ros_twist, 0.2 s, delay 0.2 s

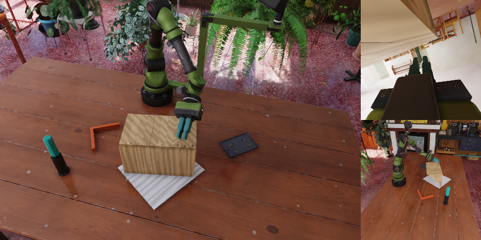R 428 242 217, 93 -1 -38, 8 98 17, 11. Camera 1028 377 887, -70 -17 -70, -25 97 2

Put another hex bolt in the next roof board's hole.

twist: {linear: {x: -0.097, y: 0.096, z: 0.021}, angular: {x: 1.26, y: 0.37, z: -0.73}}
gripper: {position: 0.011}
